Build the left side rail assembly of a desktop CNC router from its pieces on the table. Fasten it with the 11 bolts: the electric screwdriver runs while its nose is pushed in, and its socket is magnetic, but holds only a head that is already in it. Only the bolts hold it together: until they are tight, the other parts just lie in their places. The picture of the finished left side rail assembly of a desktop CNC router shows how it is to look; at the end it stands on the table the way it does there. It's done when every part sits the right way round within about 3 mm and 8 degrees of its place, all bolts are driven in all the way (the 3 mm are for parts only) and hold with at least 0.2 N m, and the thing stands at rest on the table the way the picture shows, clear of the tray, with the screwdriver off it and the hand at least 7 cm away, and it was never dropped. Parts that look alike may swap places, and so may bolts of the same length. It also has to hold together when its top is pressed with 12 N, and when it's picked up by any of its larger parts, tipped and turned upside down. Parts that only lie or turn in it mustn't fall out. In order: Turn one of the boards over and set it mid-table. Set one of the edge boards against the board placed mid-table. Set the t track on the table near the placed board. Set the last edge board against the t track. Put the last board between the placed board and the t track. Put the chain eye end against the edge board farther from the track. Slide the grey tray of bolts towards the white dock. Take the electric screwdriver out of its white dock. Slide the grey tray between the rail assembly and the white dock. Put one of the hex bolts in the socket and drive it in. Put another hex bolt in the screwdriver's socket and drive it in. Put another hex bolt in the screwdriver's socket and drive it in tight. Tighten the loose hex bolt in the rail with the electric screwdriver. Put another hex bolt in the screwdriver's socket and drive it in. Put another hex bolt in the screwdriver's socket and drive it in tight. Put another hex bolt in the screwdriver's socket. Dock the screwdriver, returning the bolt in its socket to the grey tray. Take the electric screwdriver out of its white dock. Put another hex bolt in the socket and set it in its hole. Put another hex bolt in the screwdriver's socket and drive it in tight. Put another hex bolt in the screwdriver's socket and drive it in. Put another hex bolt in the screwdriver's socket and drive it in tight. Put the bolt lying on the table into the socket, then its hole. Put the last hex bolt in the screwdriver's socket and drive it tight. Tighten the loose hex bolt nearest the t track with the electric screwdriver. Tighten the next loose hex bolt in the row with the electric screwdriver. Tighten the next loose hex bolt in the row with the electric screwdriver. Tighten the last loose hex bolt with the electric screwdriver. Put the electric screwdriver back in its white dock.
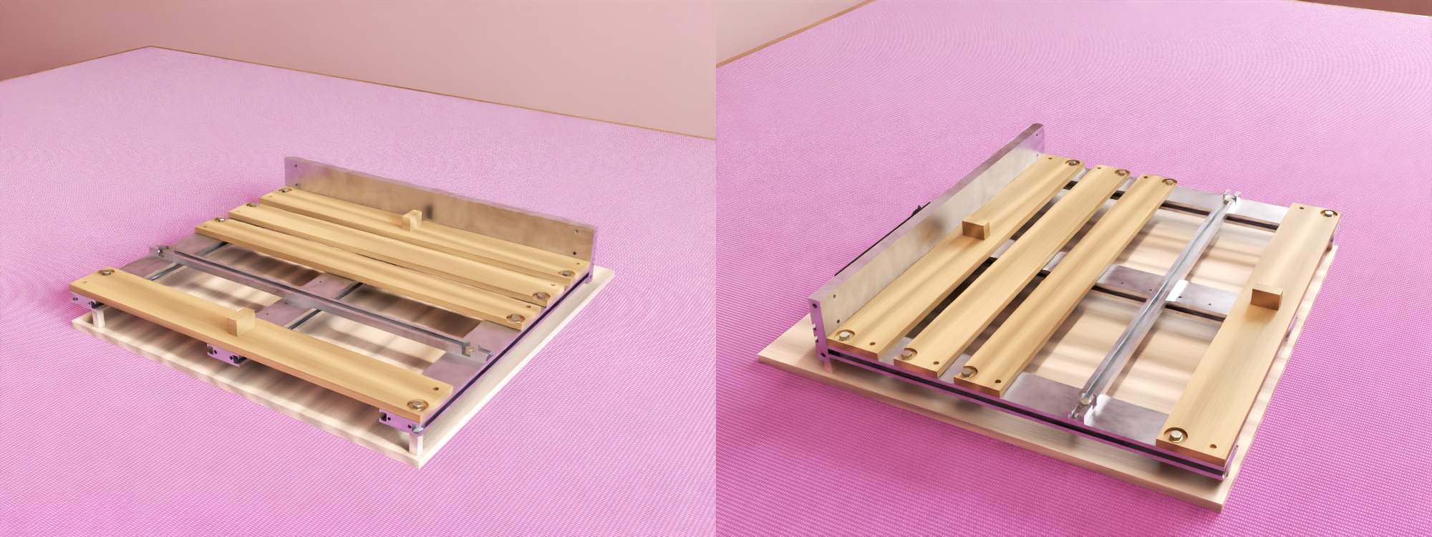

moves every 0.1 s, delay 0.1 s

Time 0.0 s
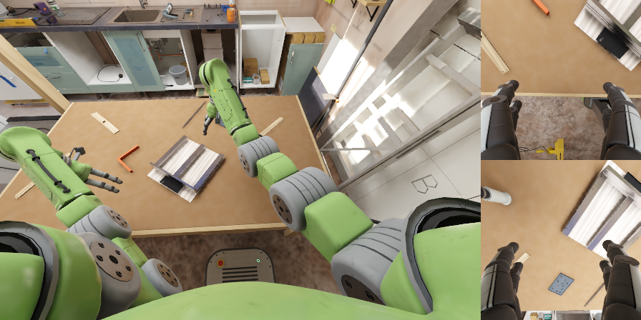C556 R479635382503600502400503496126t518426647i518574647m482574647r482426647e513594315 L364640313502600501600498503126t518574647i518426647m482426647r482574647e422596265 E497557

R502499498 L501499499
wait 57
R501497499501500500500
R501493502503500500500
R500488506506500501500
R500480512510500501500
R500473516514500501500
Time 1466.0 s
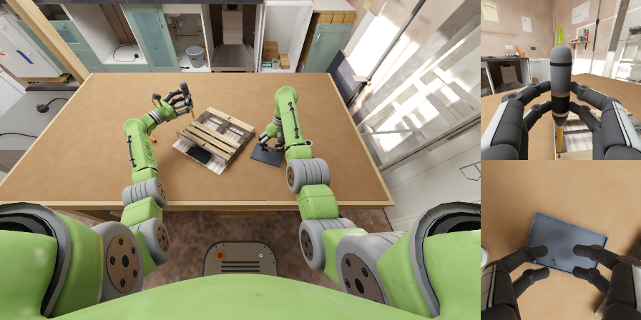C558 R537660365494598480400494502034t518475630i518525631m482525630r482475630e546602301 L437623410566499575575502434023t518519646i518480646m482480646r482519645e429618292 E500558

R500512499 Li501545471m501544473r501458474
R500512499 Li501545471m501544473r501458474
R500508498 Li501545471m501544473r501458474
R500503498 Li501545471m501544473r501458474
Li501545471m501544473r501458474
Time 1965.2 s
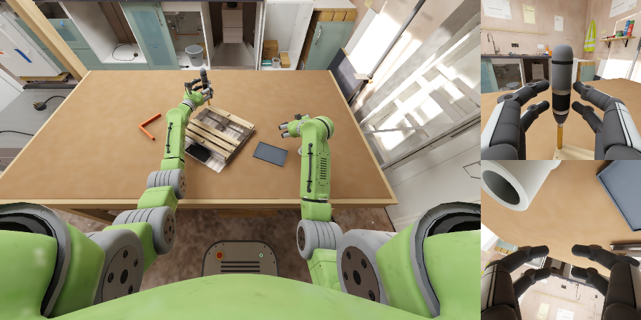C558 R558635383502565576408531476030t518477631i518523631m482523631r482477631e550617262 L454625436536499593593501464033t518524647i518475647m482475647r482526647e443618302 E500558

Lt500494500i500505500m500505500r500495500
Lt500499500i500501500m500505500r500495500
Lm500501500r500494500
Lt500495498i500506498m500506498r500495498
Lt500492497i500509497m500508497r500493497
Lt500493498
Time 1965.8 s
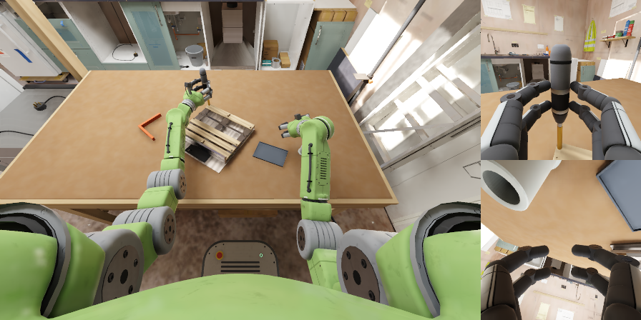C558 R558635383502565576408531476030t518477631i518523631m482523631r482477631e550617262 L454625436536499593593501464027t518521647i518477647m482478647r482521647e443618302 E500558

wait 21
Li500508498
Lt500491497i500514496m500513496r500488496
Lt500480492i500528488m500528488r500474488
Lt500469484i500542476m500542476r500460476
Lt500466481i500545472m500545472r500456472
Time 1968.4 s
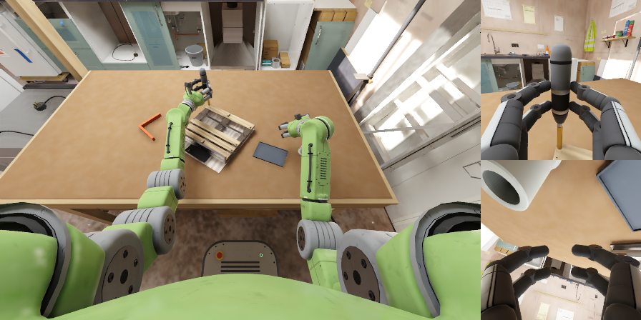C558 R558635383502565576408531476030t518477631i518523631m482523631r482477631e550617262 L454625436536499593593501464025t518520647i518479646m482479646r482520646e443618302 E500558

Li500544473r500457473
Lt500467482
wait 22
Lt500469484i500542475m500542474r500459476
Lt500475489i500535483m500535482r500467483
Lt500482493i500526490m500526489r500476490
Lt500488497i500517495m500517494r500485495
Lt500491497i500513496m500513495r500489496
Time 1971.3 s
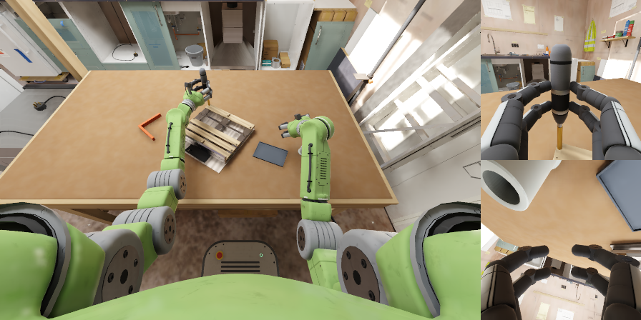C558 R558635383502565576408531476030t518477631i518523631m482523631r482477631e550617262 L454625436536499593593501464024t519519646i518479646m482480646r482520646e443618302 E500558

Lt500493498i500510497m500510497r500491497
Lt500494498i500507498m500508498r500493498
Lt500495498i500506498m500506498r500495498
Lt500496499i500505499m500505499r500496499
Li500504499m500504499r500497499
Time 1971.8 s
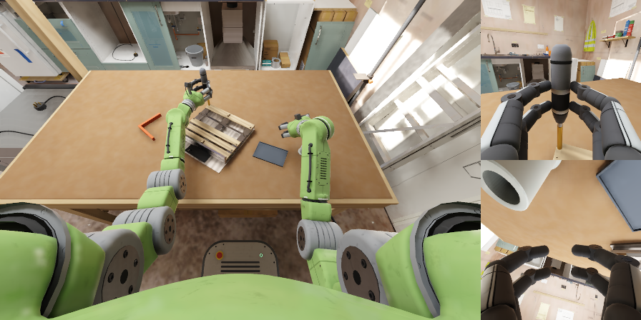C558 R558635383502565576408531476030t518477631i518523631m482523631r482477631e550617262 L454625436536499593593501464026t519520647i518478647m482479647r482521646e443618302 E500558

Lt500497499i500503499
Lm500503499r500498499
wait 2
Li500503499m500503499
Lt500498500i500502500m500502500r500499500
Lt500499500i500501500m500501500r500499500
Lt500501500i500499500m500499500r500501500
Lt500502500i500499500m500499500r500502500
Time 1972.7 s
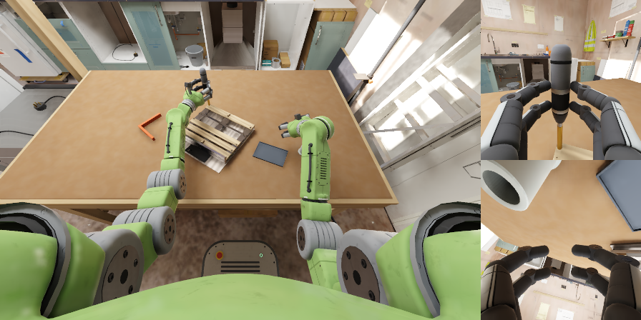C558 R558635383502565576408531476030t518477631i518523631m482523631r482477631e550617262 L454625436536499593593501464029t519522647i518477647m482477647r482522646e443618302 E500558

Lt500503500i500498500m500498500r500503500
Lt500503500i500497500m500497500r500503500
Lt500506500i500495500m500495500r500505500
Lt500504499i500497500r500503500
hold
Lr500501500
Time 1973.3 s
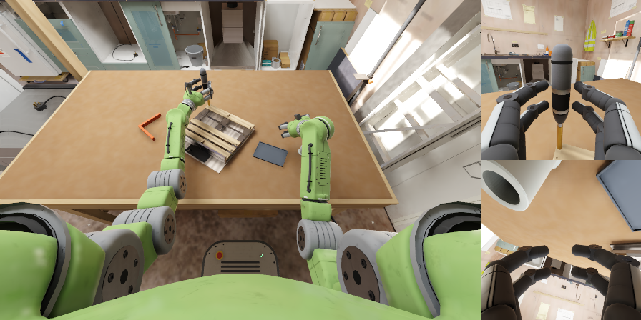C558 R558635383502565576408531476030t518477631i518523631m482523631r482477631e550617262 L454625436536499593593501464040t519528647i518473647m482472647r482527647e443618302 E500558

hold
hold
hold
hold
hold
